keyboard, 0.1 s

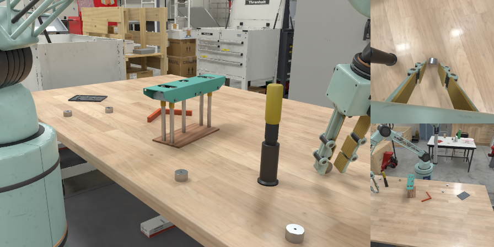R 347 335 775, -9 94 33, 97 1 26, 44. Base. Camera 371, 0 30 96, 100 0 0

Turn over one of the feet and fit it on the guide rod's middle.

> d1 f1 s1 i1
